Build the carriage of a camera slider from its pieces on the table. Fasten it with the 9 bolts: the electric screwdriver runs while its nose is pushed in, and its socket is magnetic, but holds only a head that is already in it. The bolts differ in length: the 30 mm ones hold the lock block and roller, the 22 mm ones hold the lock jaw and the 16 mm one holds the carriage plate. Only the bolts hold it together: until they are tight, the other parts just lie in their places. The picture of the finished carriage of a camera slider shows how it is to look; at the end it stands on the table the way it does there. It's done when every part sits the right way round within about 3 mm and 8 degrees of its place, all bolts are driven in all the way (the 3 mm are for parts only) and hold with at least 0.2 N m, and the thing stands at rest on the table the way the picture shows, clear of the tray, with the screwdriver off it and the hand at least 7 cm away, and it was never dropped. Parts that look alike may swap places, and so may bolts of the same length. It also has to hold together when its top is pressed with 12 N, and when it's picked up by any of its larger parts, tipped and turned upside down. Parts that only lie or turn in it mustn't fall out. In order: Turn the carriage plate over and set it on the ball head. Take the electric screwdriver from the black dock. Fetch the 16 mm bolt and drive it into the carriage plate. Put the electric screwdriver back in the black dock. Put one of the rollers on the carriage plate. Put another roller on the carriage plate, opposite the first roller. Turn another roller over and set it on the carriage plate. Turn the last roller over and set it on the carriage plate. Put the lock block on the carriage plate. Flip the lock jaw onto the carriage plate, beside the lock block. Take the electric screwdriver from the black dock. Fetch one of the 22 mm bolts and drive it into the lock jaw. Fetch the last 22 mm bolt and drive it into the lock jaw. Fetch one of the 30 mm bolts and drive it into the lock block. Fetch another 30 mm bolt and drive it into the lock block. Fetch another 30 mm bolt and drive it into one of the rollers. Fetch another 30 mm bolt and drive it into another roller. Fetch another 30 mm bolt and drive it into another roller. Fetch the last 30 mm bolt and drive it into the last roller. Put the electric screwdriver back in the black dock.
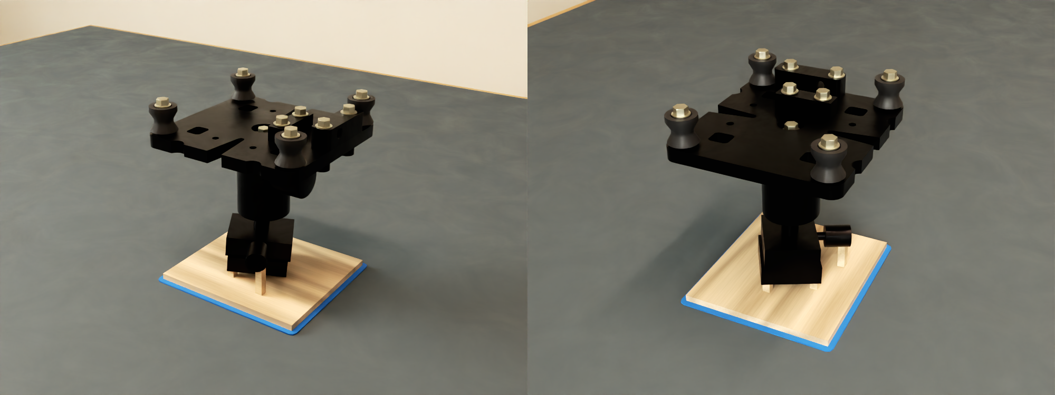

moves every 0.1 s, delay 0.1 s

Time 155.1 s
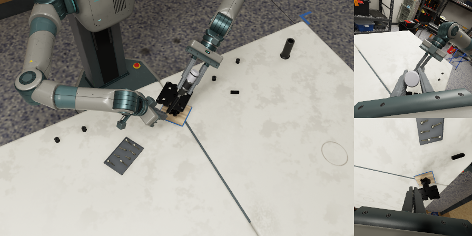C558 R489797439544584533443498582004e378751440 L507770449453558433414452520033e563736576

L501500502512482508500
L500501501513482509500
L500502501513481509500
L500502501513481509500
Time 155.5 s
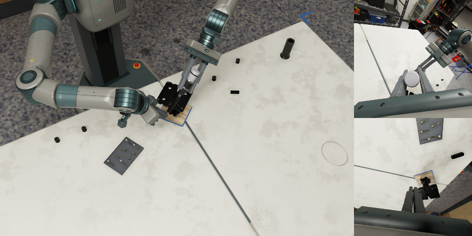C558 R489796440543584532443498582004e379751440 L508770449461563433418443495033e561727576

L500502501513481509500
L500502502513481509500
L500502502513481510500
L500502502513481509500
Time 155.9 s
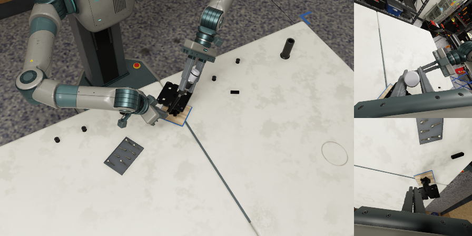C558 R489796440543584532443498582004e379751440 L508771450469570435431437465033e557718574

L500502501513481509500
L499502502512481509500
L499502502512481509500
L499502502513481509500
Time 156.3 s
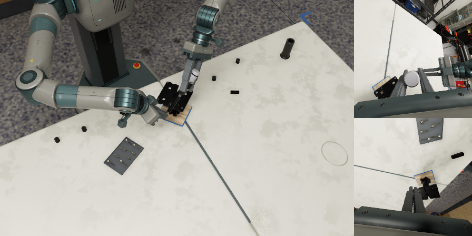C558 R489796439543584532443498582004e379751440 L509771450475576440448437442033e552712572

L499502502513481509500
L500502502513481510500
L499502503512481509500
L499501503510484508500
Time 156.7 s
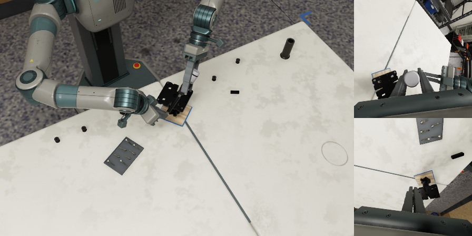C558 R489796439543584532443498582004e379751440 L509772450479581446467442426033e548708568

hold
L499500501503496502500
hold
hold
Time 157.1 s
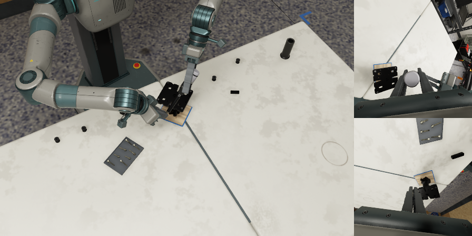C558 R489796439543584532443498582004e379751440 L509772451480584450479447418033e546706567

hold
Re511536500 Le529581484
hold
hold
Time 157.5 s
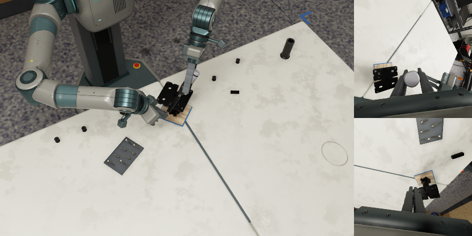C558 R489796440543585532442498582004e380758440 L507772451481585451477447418033e550716564

L506500499499498502500
L502500501
hold
hold
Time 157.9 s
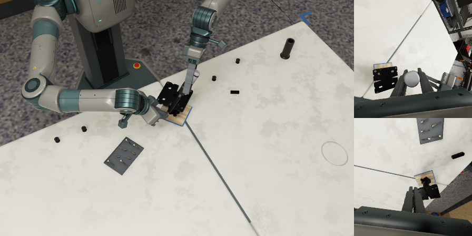C558 R489796440543584532443498582004e381759440 L509772451480584450479446418033e554726563

hold
hold
hold
hold
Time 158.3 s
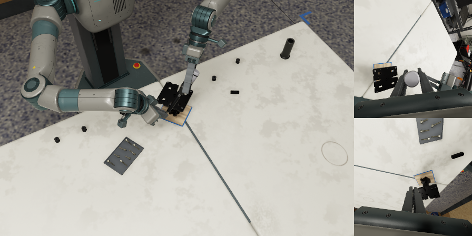C558 R489796440543584532443498582004e381759440 L509772450480584450479446418033e554726563

hold
R500499501
R498502500
R497505498
R495506497
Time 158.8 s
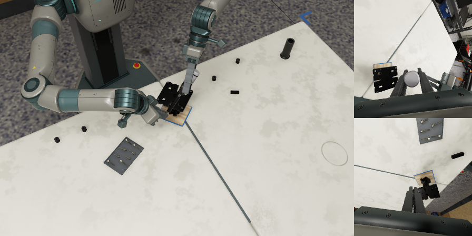C558 R489796439544584533443498582004e380760440 L509772450480584450479446418033e554726563

R495505498
R497503500
hold
hold
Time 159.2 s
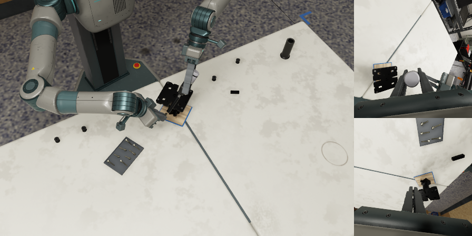C558 R488798438544584533443498582004e379761440 L509772450480584450479446418033e554726563

R500499501
hold
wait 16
R501497503
R503495504
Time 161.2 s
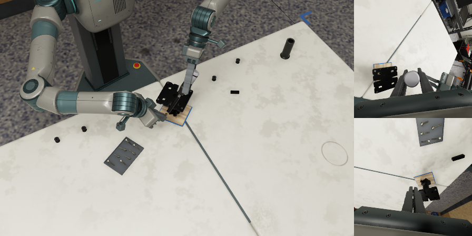C558 R488798439544584533443498582004e379761440 L509772450480584450479446418033e554726563

R504494504
R503495504
R503495503 L500498501496505497500
R503493504 L499498500492511494500
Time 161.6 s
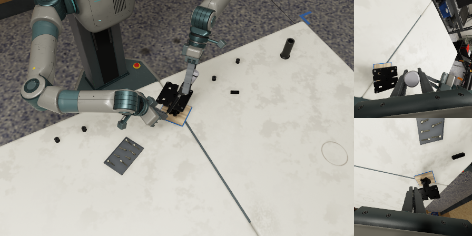C558 R489797439544584533443498582004e380760440 L509772450480584449476445420033e554726563

L499497500489517492500
R502495504 L499497500488519492500
L499497500487519491500
L498497500487519491500
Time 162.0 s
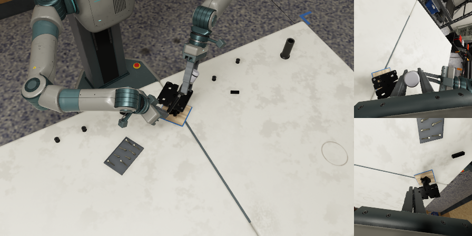C558 R490796440544584532443498582004e381760440 L509772450477578442454439436033e557730567

L498497500487519491500
L498497500487519491500
R500498501 L498497500487519491500
L497498500487518491500
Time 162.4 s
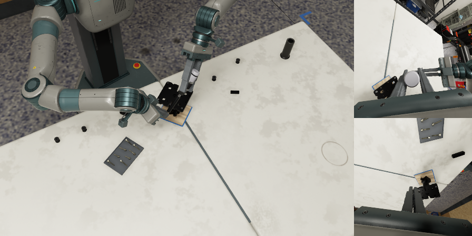C558 R490796440543584533443498582004e381760440 L508771450472572437437437455033e560736570

L497497500487518491500
L497498500487519491500
L497497500487519491500
L497498500487519492500
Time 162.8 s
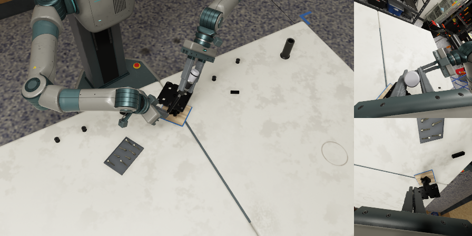C558 R490796440543584532443498582003e381760440 L508771449464565433421440484033e563742572

L497498501487519492500
L497497501487519491500
L497497501487519491500
L496497501487518491500
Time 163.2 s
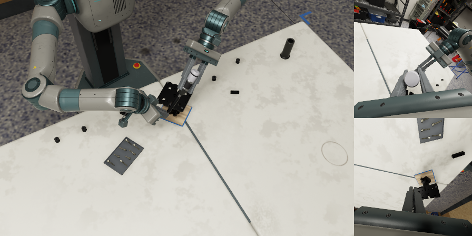C558 R490795440544584532443498582004e381759440 L507770449456560433415449511033e564749573

L497498501490513494500
hold
L499498501498503499500
hold
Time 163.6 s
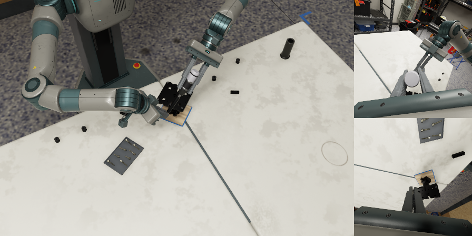C558 R490795440544584532443498582004e381759440 L507770449452558434414454522033e564752573

hold
Re509520502 Le495533489
L499499501
hold
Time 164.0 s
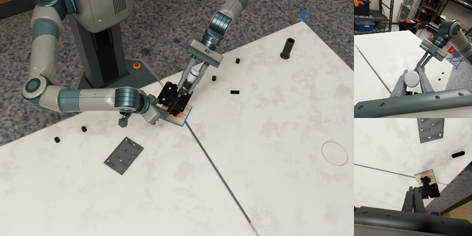C558 R490796440543584532443498582004e382763440 L506770450453558434414455522033e564758571

hold
hold
hold
hold
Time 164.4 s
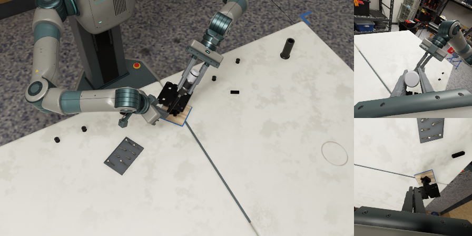C558 R490795440544584533443498582004e383764440 L507770449452558434414454522033e563760571

hold
hold
hold
hold
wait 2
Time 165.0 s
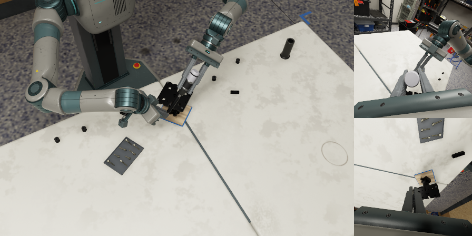C558 R490796440544584533443498582004e383764440 L507770449452558434414454522033e563760571

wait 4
R500499502500500500515
R500499502500500500508
hold
hold
R499500500
